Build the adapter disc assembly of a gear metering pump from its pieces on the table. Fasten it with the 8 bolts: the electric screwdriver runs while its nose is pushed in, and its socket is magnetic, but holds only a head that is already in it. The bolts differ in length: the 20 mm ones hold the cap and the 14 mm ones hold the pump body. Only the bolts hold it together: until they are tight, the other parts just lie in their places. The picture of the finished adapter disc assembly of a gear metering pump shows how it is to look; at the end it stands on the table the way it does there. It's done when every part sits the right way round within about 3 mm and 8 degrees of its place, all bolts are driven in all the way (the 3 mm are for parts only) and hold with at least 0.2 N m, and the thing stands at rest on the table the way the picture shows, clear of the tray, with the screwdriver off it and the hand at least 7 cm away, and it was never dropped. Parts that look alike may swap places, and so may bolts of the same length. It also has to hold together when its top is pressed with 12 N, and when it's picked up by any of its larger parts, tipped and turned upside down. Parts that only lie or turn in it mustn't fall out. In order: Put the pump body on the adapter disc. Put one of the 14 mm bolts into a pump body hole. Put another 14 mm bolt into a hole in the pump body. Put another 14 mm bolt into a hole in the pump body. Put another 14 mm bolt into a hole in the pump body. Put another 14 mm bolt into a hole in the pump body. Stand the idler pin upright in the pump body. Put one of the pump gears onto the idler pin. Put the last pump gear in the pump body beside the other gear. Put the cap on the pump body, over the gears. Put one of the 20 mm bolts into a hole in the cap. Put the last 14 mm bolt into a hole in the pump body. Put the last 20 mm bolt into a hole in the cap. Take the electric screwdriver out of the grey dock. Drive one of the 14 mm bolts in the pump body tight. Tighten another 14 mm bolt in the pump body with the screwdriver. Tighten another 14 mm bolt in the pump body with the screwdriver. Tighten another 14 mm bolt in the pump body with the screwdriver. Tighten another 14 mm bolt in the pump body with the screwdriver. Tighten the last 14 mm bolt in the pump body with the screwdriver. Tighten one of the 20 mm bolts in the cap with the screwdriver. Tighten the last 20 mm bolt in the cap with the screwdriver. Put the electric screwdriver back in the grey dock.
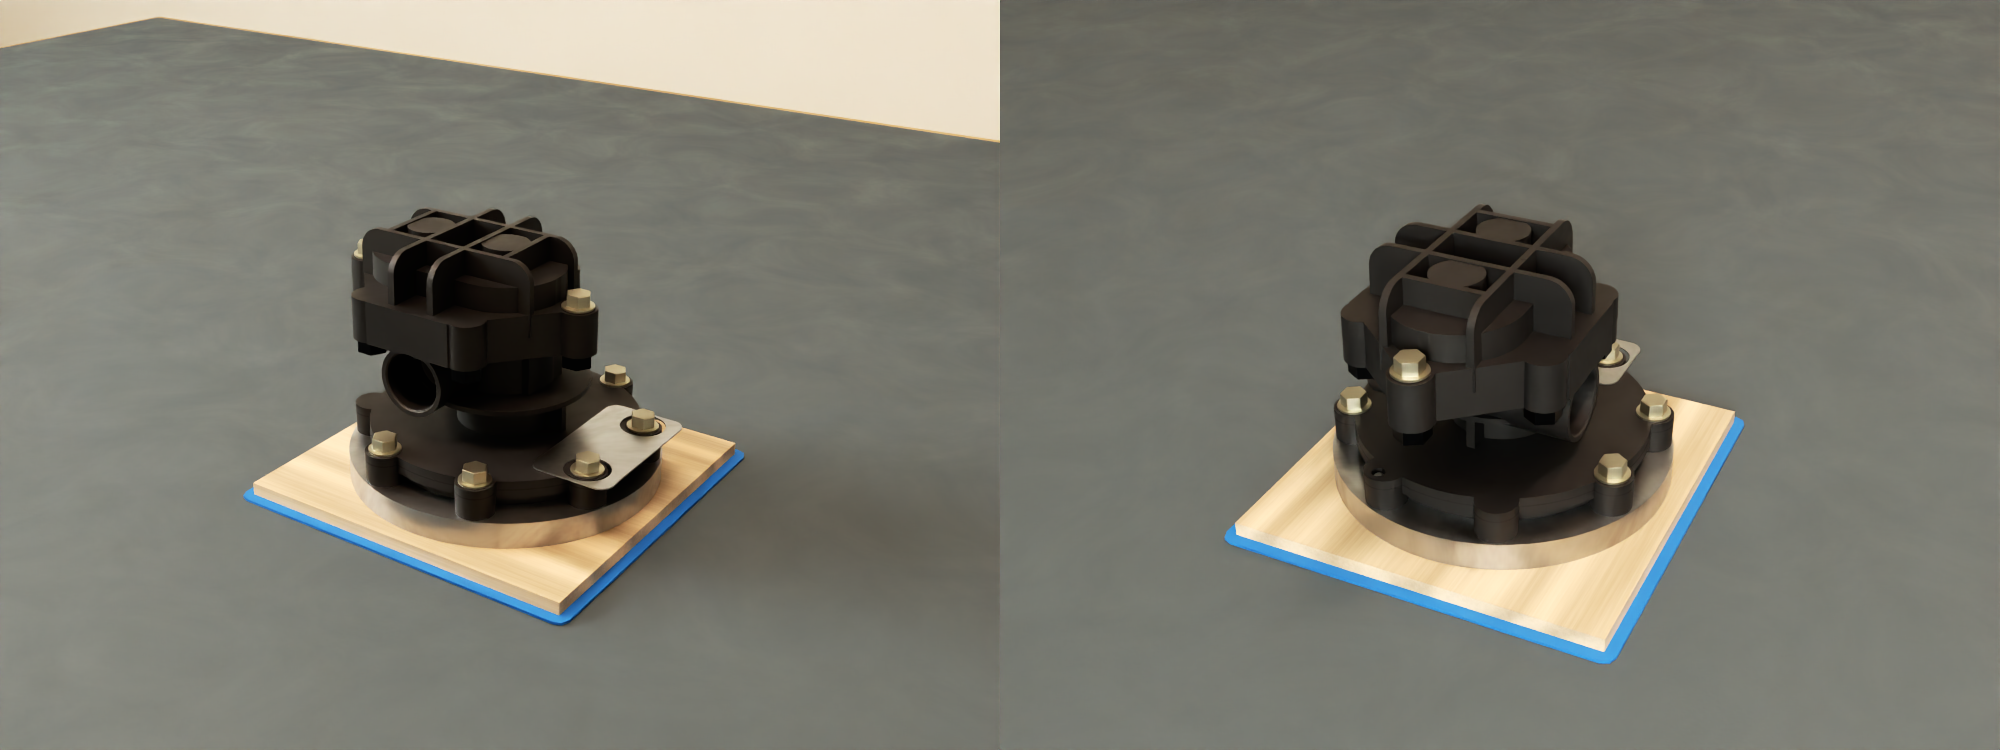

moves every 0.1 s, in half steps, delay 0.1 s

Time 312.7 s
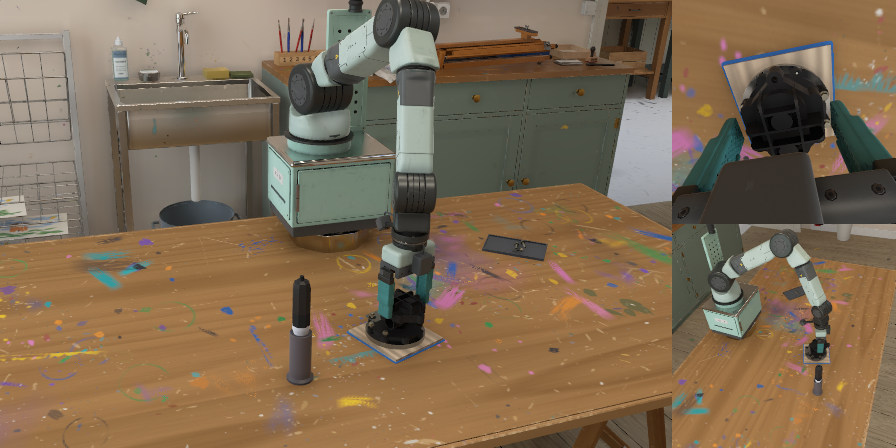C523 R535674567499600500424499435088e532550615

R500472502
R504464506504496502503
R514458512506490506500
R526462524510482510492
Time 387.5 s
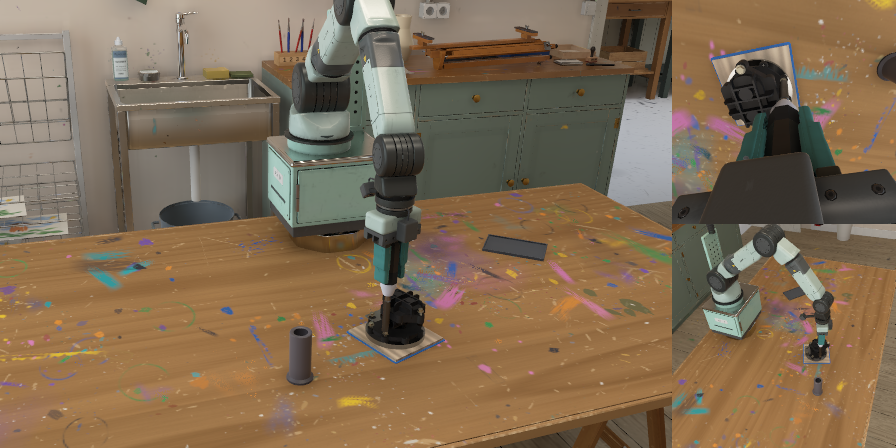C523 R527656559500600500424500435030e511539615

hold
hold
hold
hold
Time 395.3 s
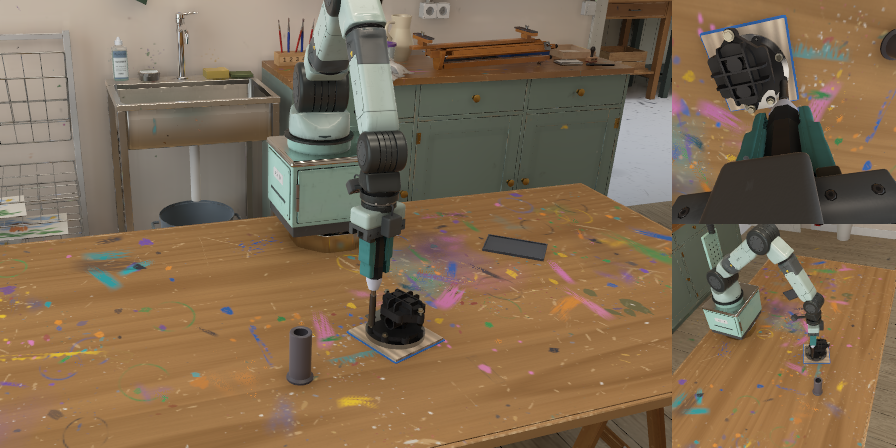C523 R521656566500600499424499435030e506535617

R500506502
R500506502
R498506502
R498506502
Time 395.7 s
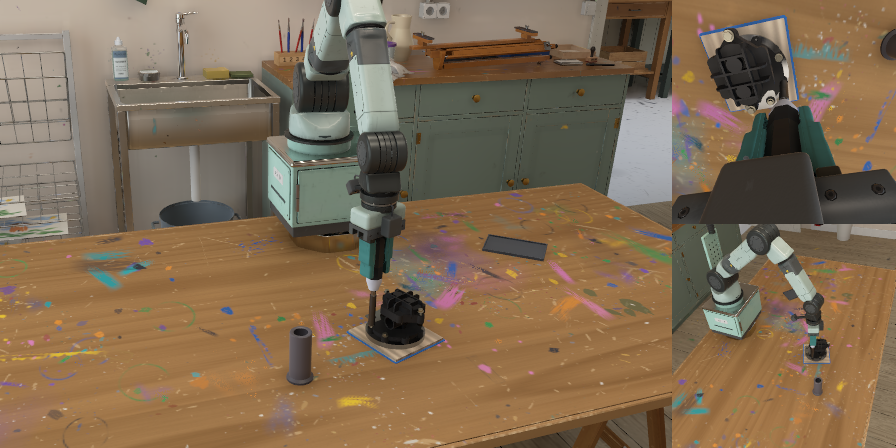C523 R521657566500600499424499435030e506535617

hold
R500508502
hold
R498506500
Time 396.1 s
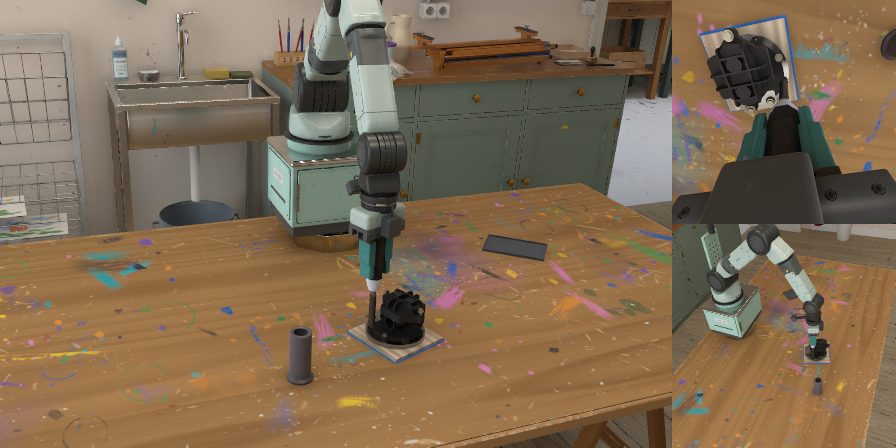C523 R521657566500600499424499435030e506536617

R498506500
hold
R498508502
hold
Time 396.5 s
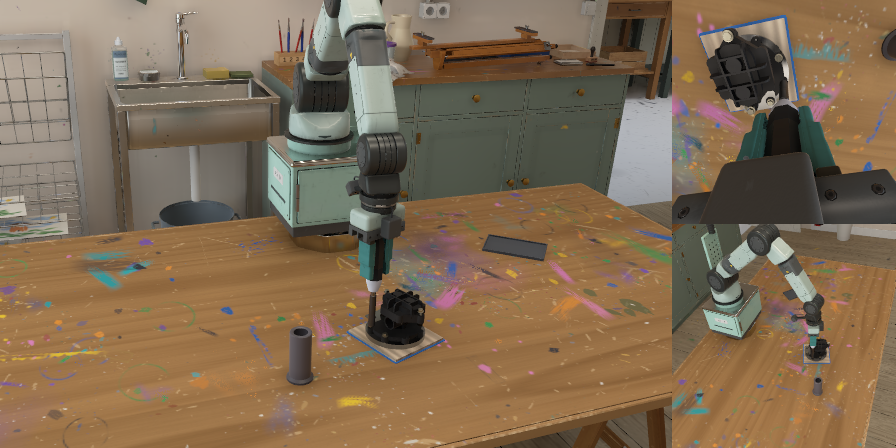C523 R521657566500600499424500435030e506536616

hold
hold
hold
R500508502
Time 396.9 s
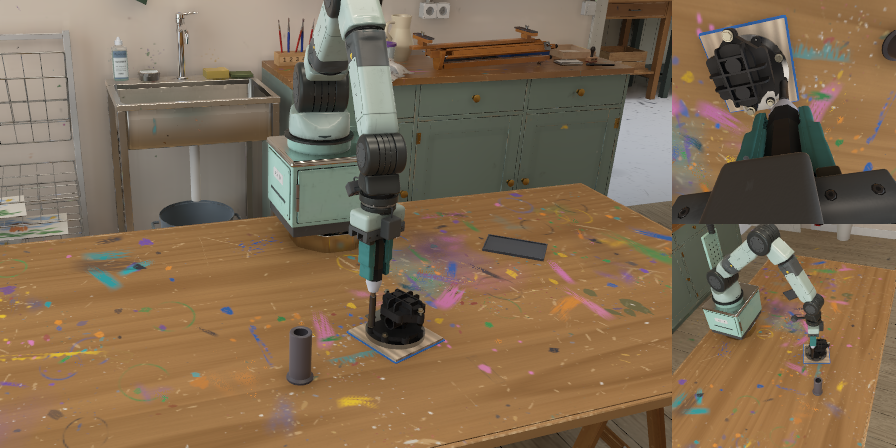C523 R521658566500600499424500435030e506536616

hold
hold
hold
R498506502
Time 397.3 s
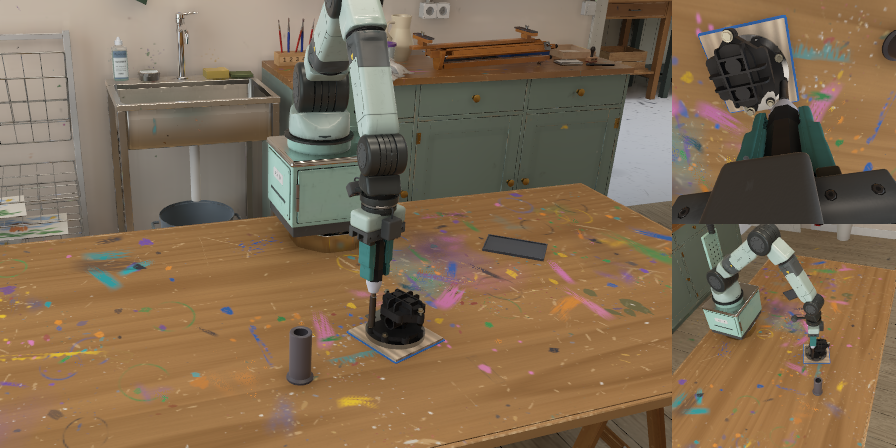C523 R521658566500600499424499435030e506536616

R498508502
hold
hold
hold
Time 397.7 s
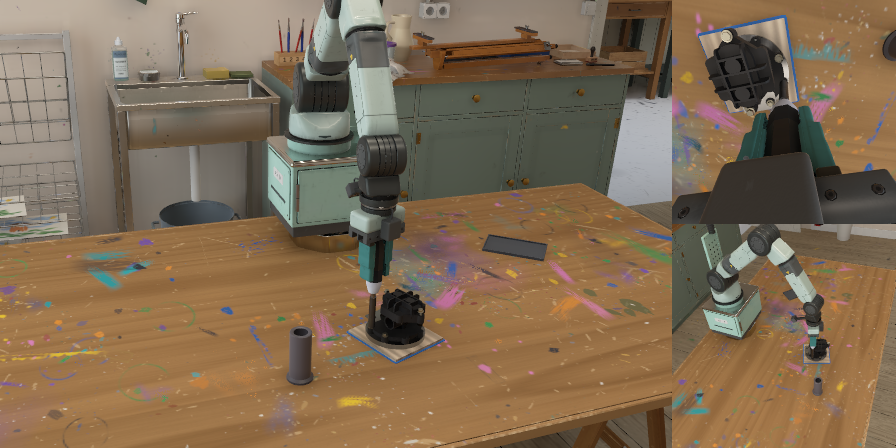C523 R521658566500600499424500435030e506536616

hold
R498508500
hold
hold
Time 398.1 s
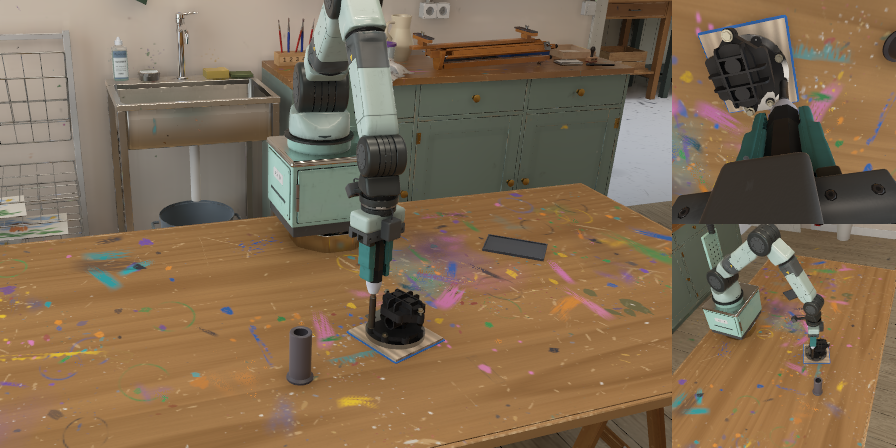C523 R521658566500600500424500435030e506537616

hold
hold
Re494504496
hold
R498504502
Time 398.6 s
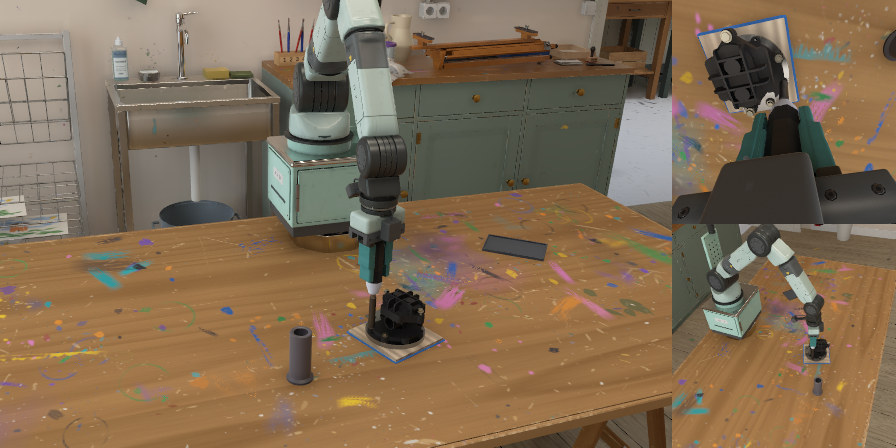C523 R521658566500600500424500435030e505537615

R498500502
R500492502
R500484504
R500474510
